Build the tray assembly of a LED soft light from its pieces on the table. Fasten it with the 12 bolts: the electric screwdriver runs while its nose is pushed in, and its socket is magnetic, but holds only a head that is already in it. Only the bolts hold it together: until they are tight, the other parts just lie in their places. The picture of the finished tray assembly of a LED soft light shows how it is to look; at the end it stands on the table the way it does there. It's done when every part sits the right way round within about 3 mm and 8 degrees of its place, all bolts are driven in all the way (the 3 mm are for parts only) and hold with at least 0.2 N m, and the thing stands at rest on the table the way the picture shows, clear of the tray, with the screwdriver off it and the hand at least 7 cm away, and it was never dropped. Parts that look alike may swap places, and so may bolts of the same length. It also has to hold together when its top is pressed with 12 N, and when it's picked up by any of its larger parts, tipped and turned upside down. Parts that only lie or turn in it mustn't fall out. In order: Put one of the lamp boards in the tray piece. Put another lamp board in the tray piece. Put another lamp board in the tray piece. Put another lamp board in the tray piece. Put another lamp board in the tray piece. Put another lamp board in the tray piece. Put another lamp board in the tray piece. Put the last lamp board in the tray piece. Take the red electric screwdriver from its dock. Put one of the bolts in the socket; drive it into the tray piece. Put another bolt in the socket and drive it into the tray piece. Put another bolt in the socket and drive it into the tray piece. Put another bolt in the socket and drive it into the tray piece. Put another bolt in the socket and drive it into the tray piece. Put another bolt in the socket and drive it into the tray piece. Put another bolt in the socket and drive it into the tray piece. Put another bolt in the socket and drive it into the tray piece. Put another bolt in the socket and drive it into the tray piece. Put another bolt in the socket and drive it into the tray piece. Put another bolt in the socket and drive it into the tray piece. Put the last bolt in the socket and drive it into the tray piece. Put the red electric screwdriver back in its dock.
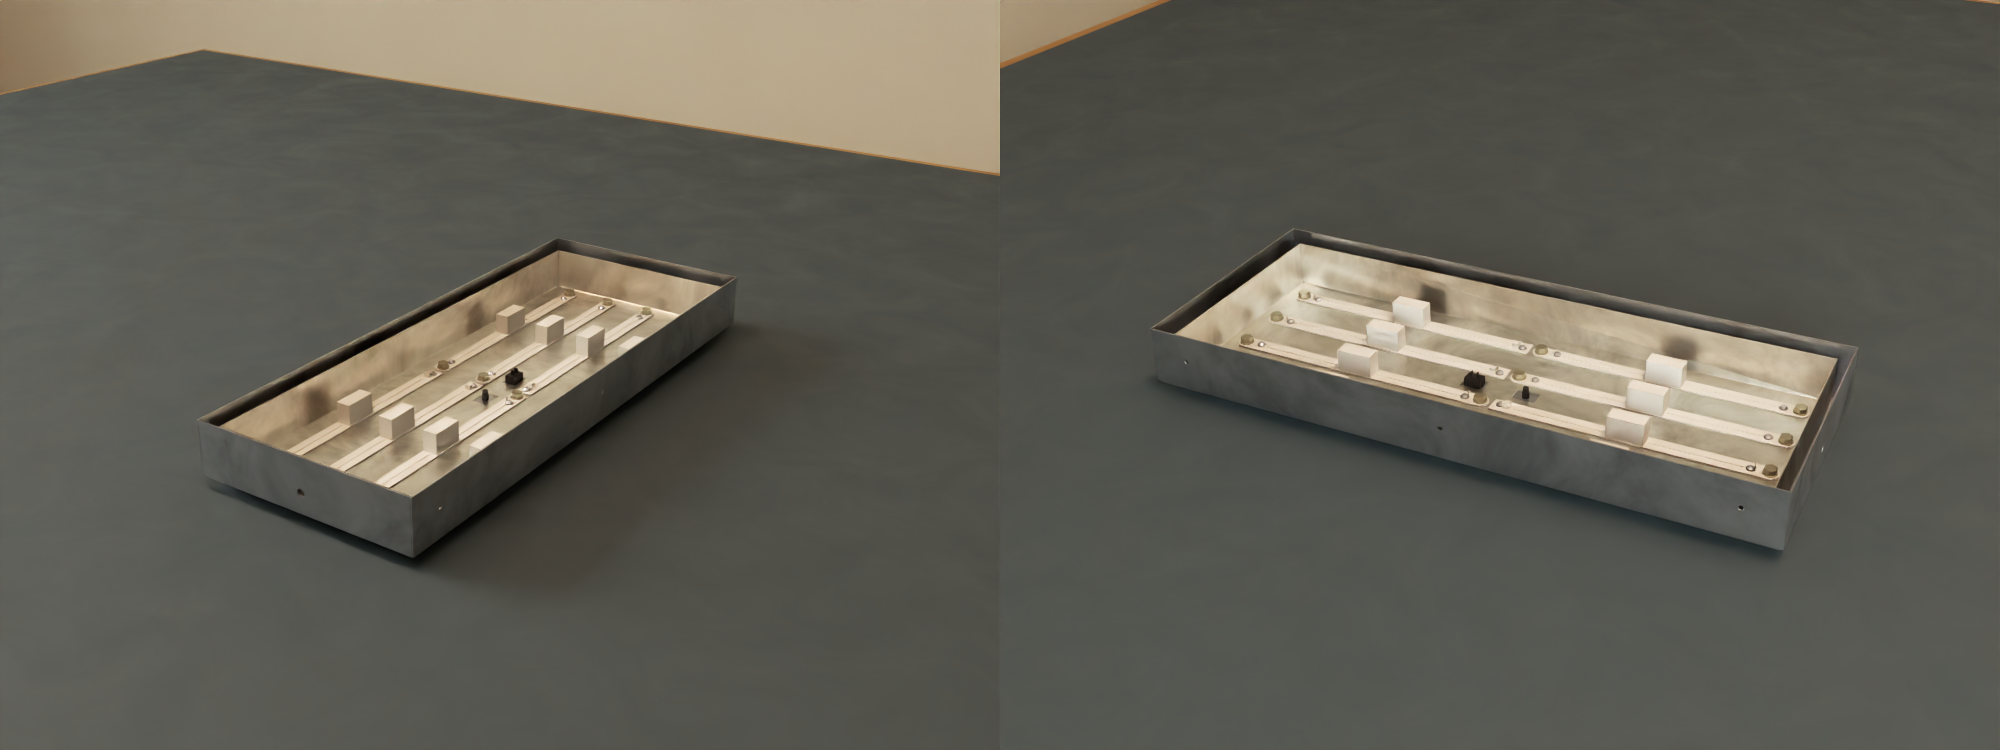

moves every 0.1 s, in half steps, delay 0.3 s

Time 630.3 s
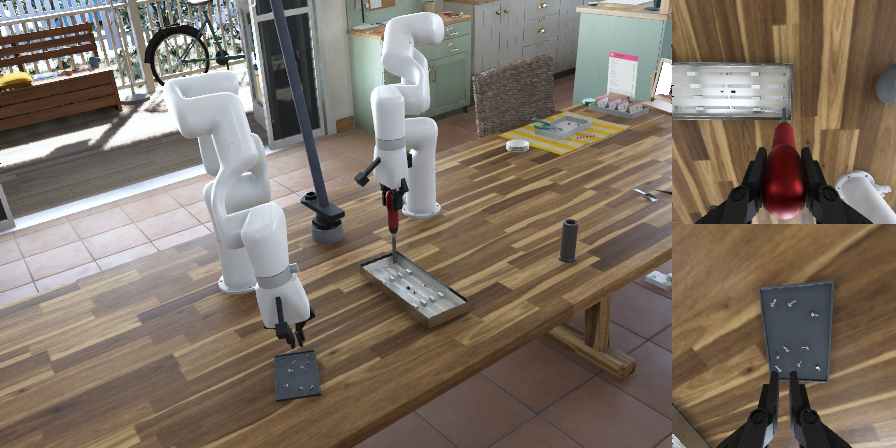C527 R462709523513599500402513484011e423588604 L526678624499600500450500587034e550588725

R490504473504444521500
R492504474505446522500 L502500501
R490504473507446523500 L503498502
R490504473510446522500 L502498504
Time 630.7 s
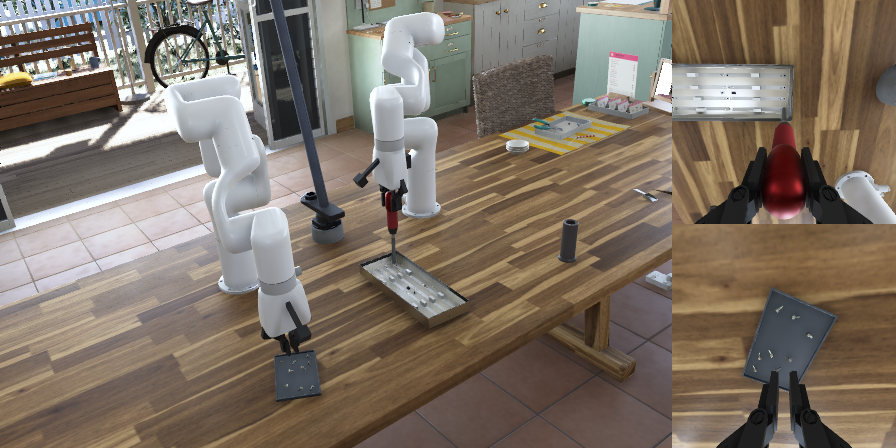C527 R459709518499600503417501443011e425590598 L525678624499600500450499587034e550588724

R490504473511446521500
R488506477512450519500 L500498500
R488512481514456515500
R487518487513466510500
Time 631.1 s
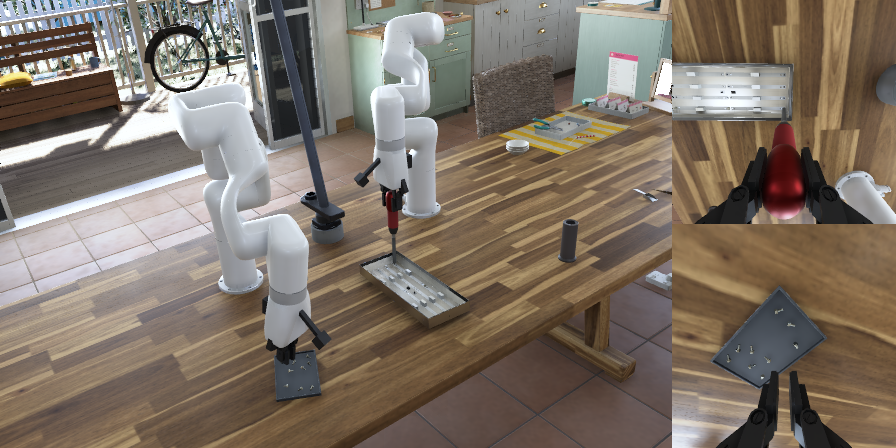C527 R457710513483598505443495418011e428593592 L526678624499600500450500587034e550588725

R488520493509474505500
R491518495505484503500
R494516499
R496512502
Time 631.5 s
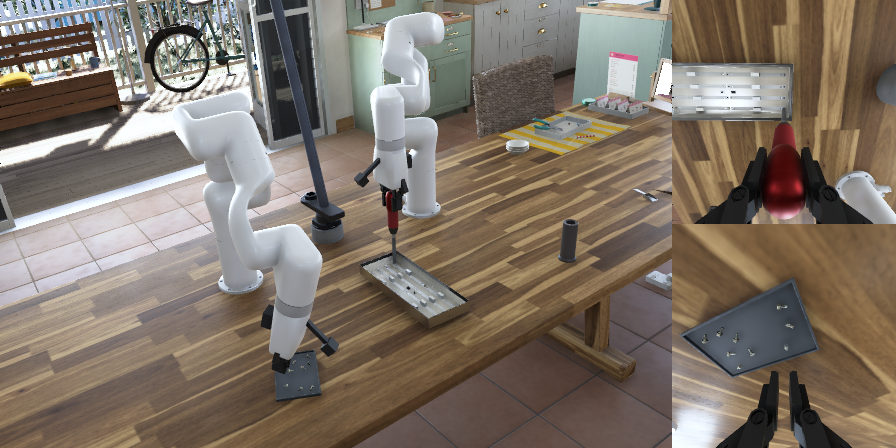C527 R454713509471596507473499404011e431597584 L526678624499600500450500587034e550588725

R497504501
hold
hold
hold
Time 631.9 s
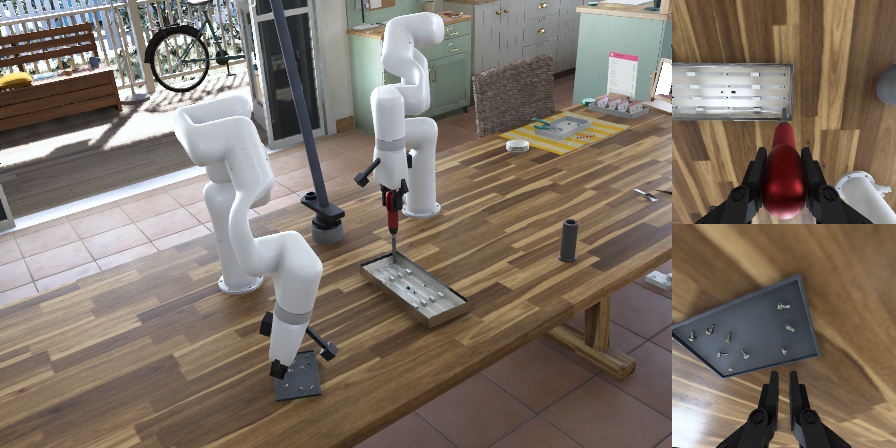C527 R453716509470595508476500403011e431598583 L526678624499600500450500587034e550588725

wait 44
R501506498
R504512498499498502500 L500500500
R505522499
R508526498500496500500
R503526499 L500500500
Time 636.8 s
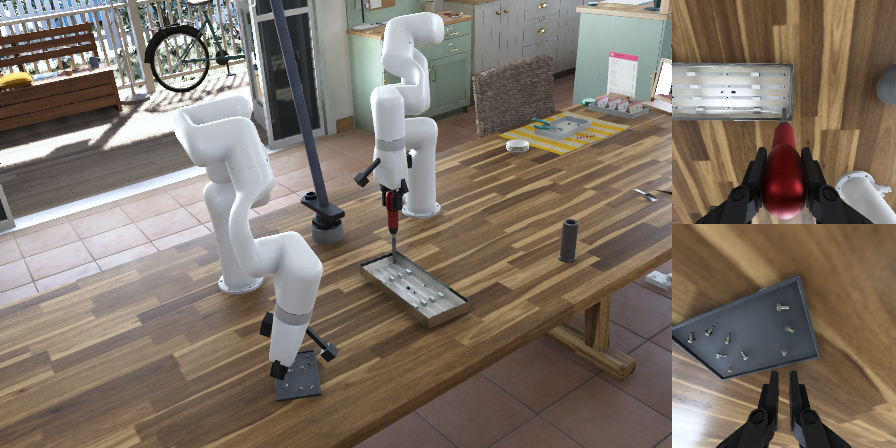C527 R454717509470595507476500403011e431598583 L526678624499600500450500587034e550588725

R498518499
R496512500
R496510502
hold
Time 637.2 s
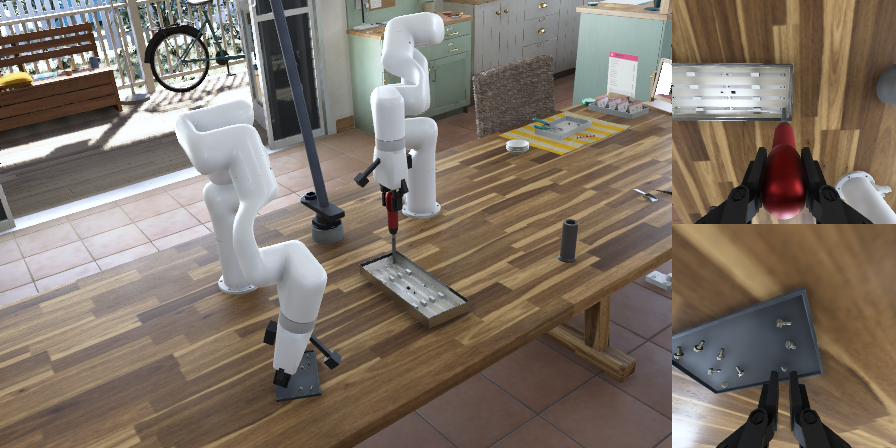C527 R455722508470595507478500402011e433600580 L526679624499600500450500587034e550588725

R499502502
hold
hold
R500502500500500500495
hold
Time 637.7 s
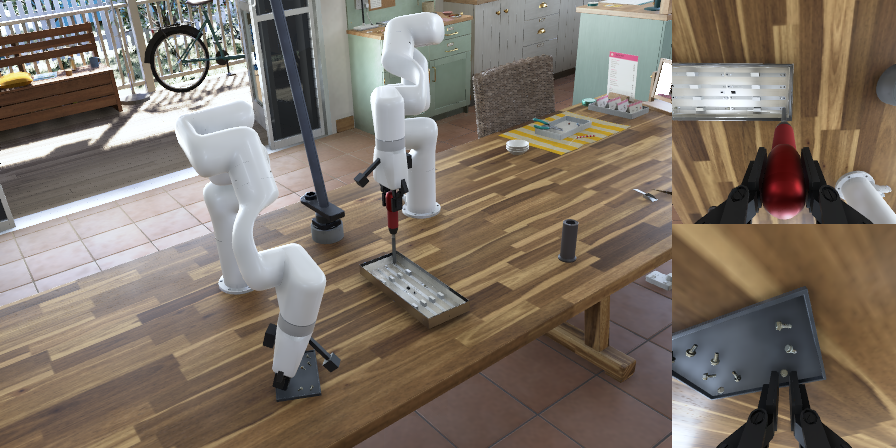C527 R454723509470595507478500402011e433600579 L526679624499600500450500587034e550588725

hold
hold
hold
hold
R500500500
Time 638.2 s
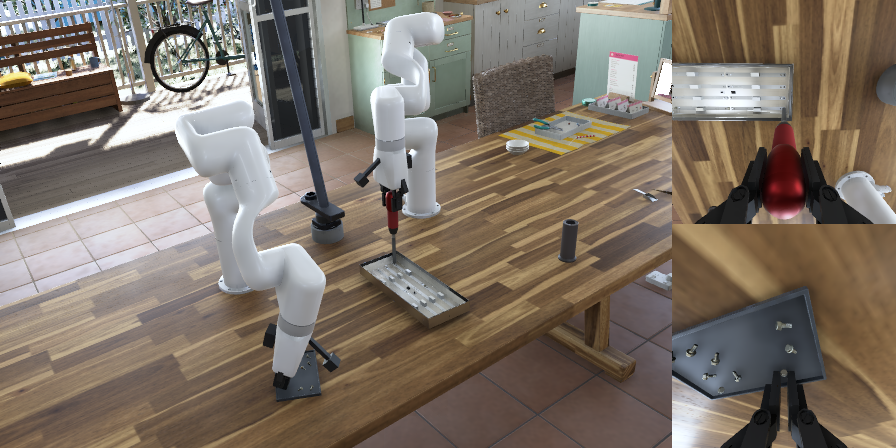C527 R454723509470595507478500402006e433600579 L526679624499600500450500587034e550588725

R500494500
R500490500
R502486497
R503490499
R501494498
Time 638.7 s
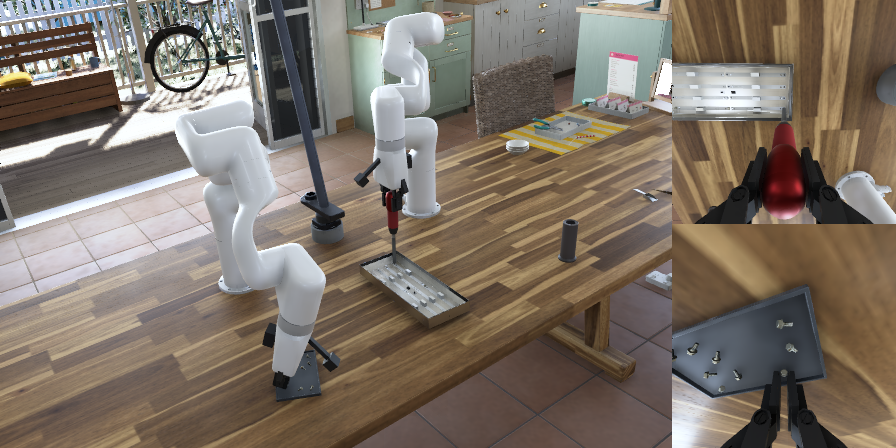C527 R454722509470595507478500402006e433600580 L526679624499600500450500587034e550588725

R500498500
hold
R500500500
hold
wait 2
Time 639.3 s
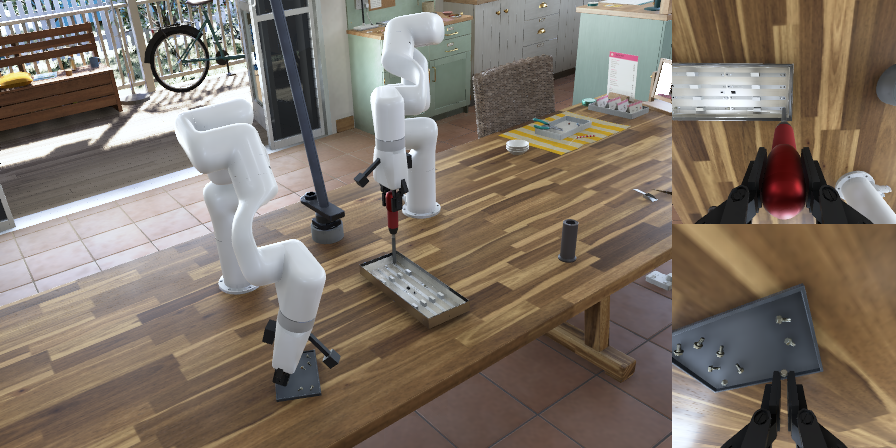C527 R454721509470595507478500402006e432600580 L526679624499600500450500587034e550588725

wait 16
L500504500
L500508500
L499510502
L501510503
L501510503
L501510503
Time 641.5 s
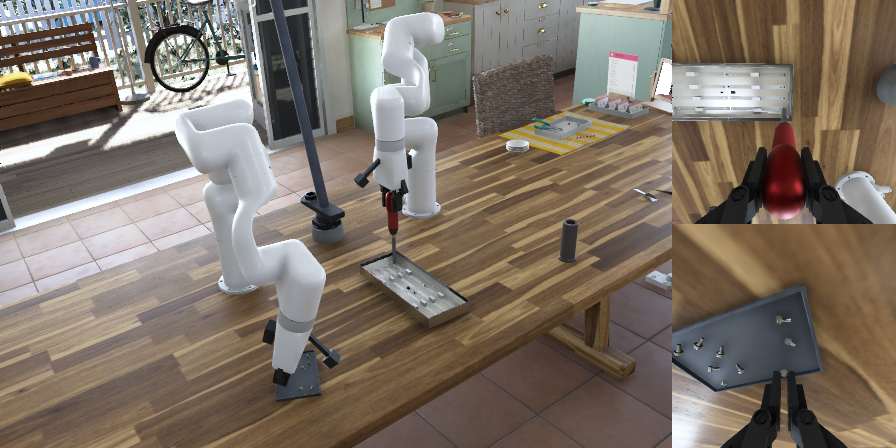C527 R454721509470595507478500402006e432600580 L526679624499600500450499587034e550588724

hold
hold
hold
hold
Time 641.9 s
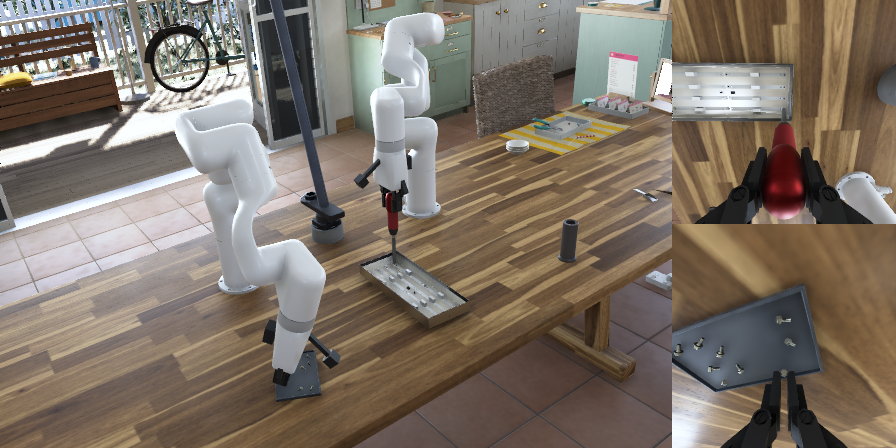C527 R454721509470595507478500402006e432600580 L526679624499600500450500587034e550588724

hold
hold
L502508501
hold
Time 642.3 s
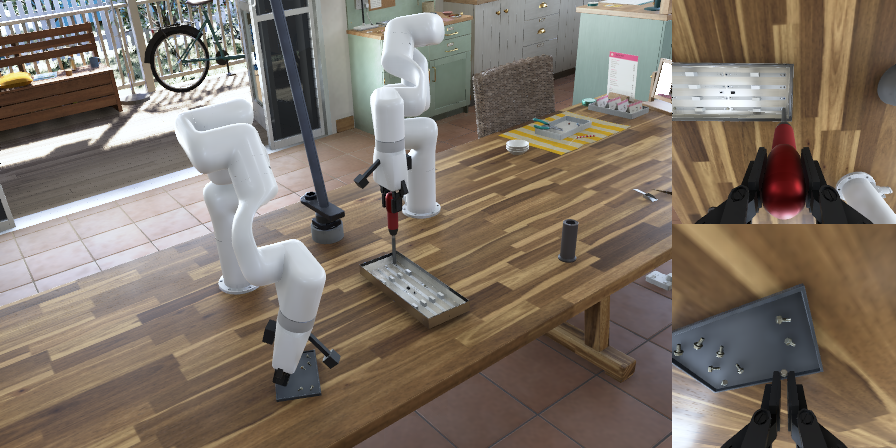C527 R454721509470595507478500402006e432600580 L526679624499600500450500587034e550588724

hold
hold
hold
hold
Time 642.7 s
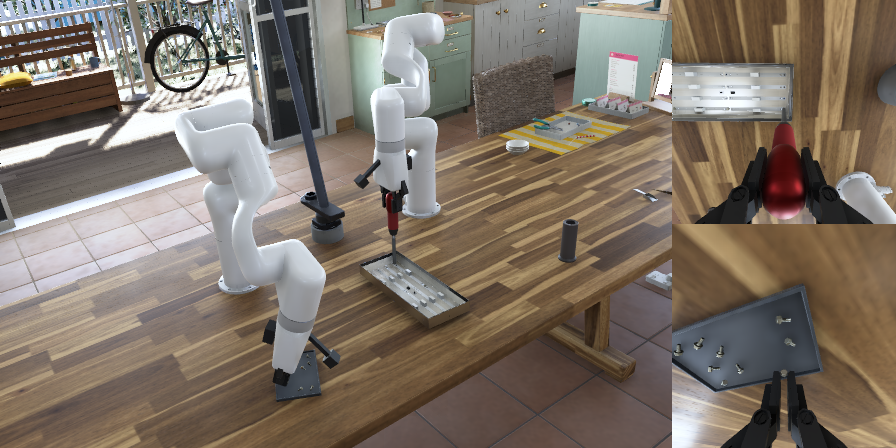C527 R454721509470595507478500402006e432600580 L526679624499600500450499587034e550588724

hold
L501508503
hold
hold
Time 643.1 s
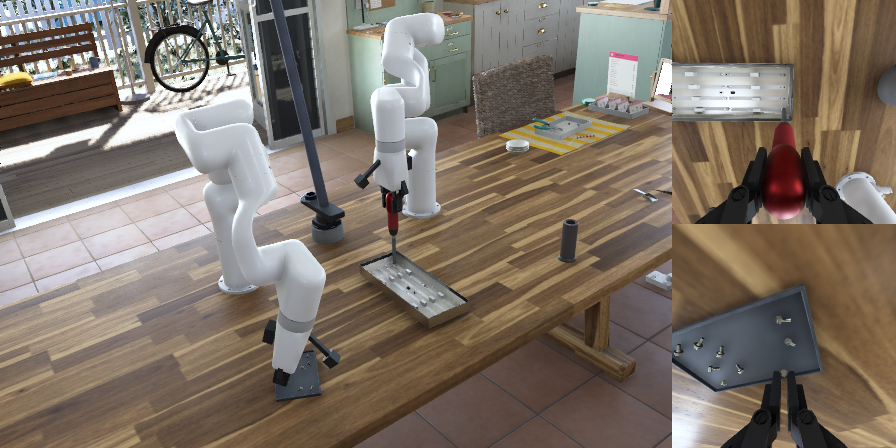C527 R454721509470595507478500402006e432600580 L526680624499600500450499587034e550588724

L502508501
hold
hold
L501508503
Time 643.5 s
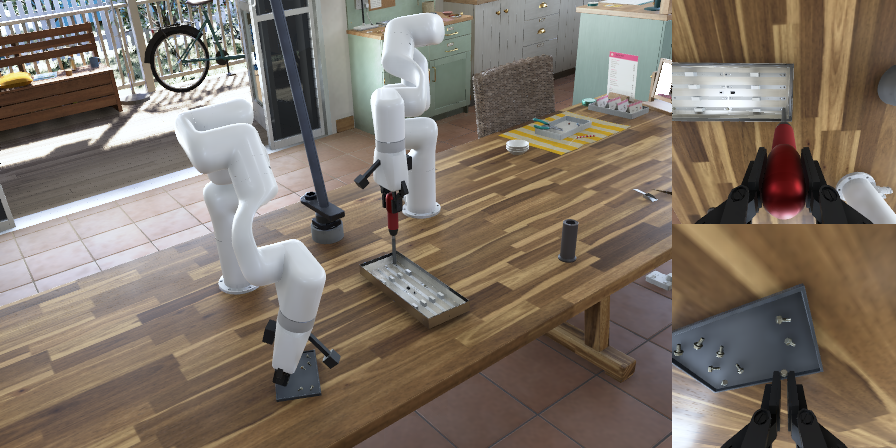C527 R454721509470595507478500402006e432600580 L526680624499600500450500587034e550588724

hold
hold
hold
hold
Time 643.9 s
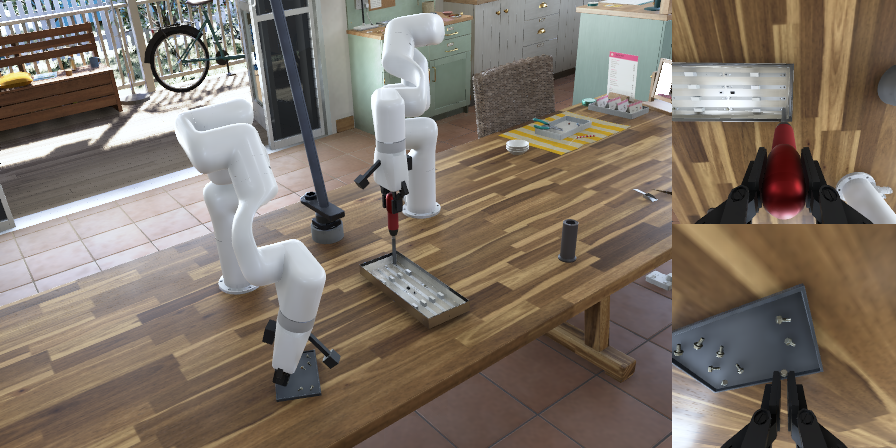C527 R454721509470595507478500402006e432600580 L526680624498600500450499587034e550588724

L502508501
hold
hold
L499508502
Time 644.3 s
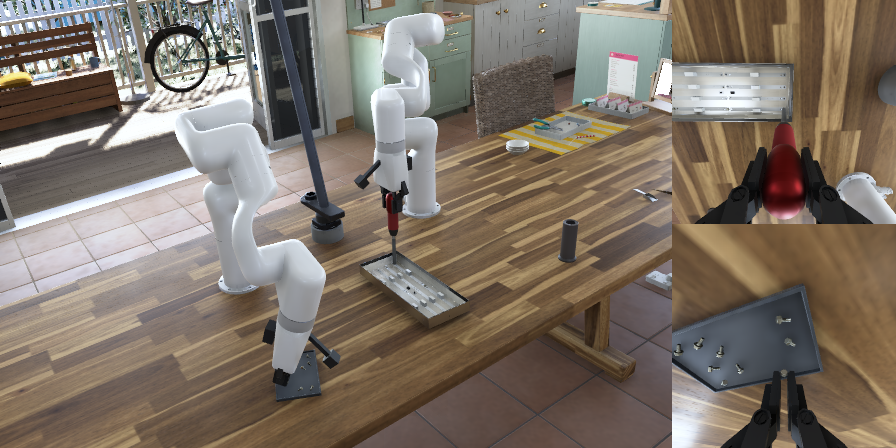C527 R454721509470595507478500402006e432600580 L526680624499600500450499587034e550588724

hold
hold
hold
hold
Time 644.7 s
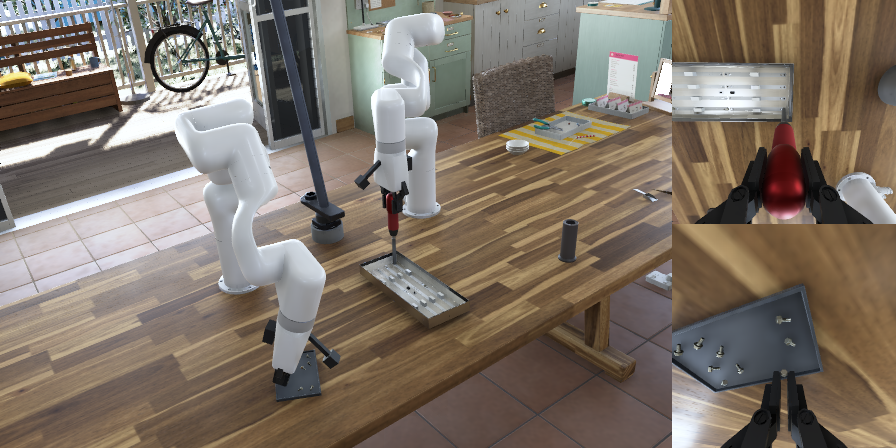C527 R454721509470595507478500402006e432600580 L526680624499600500450499587034e550588724

Le508500498
hold
hold
hold
hold
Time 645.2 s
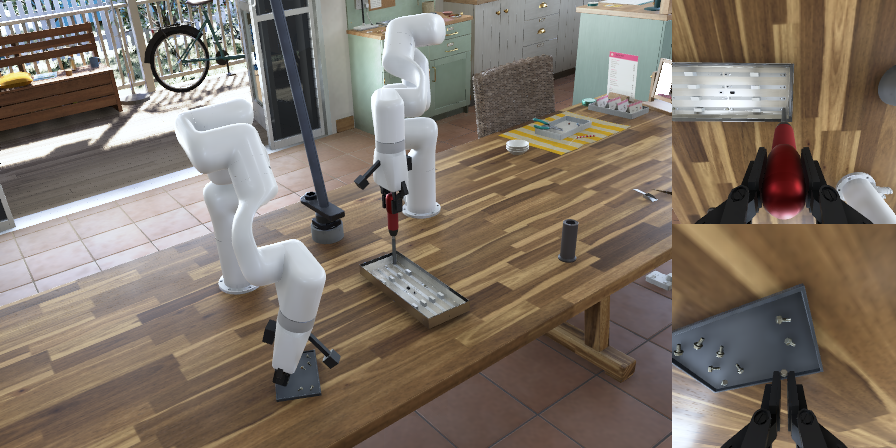C527 R454721509470595507478500402006e432600580 L526680624499600500450499587034e551588724

hold
hold
hold
hold
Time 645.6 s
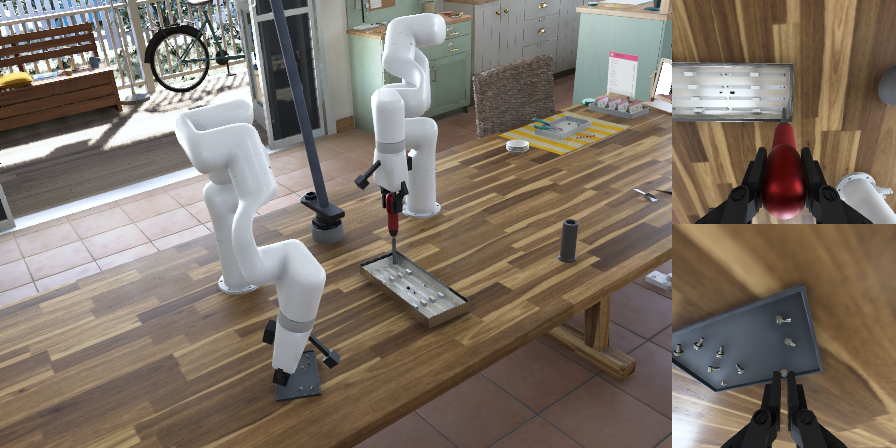C527 R454721509470595507478500402006e432600580 L526680624499600500450499587034e551588724

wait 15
R506500501 L501506503
R512498503 L502502501
R520500502 L503500495503500502500
R520504502 L508500486509500505500
R514510504 L515502474515500509500
R507510500 L522504464522500513500
R501508498 L527508455527500516500
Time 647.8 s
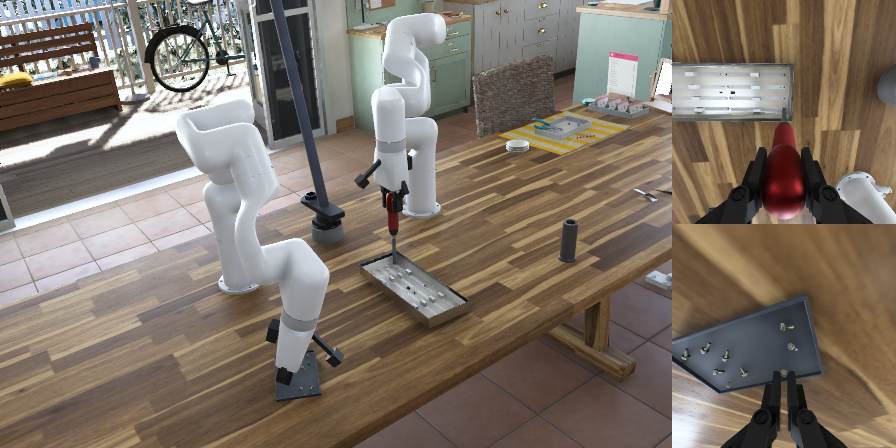C527 R457720509470595506478500402006e433600580 L526679623498600501450498587034e551588723

R500504500500500500503 L529510452529500518500
L528510454527500516500
L525510462524500514500
L515502474515500507500
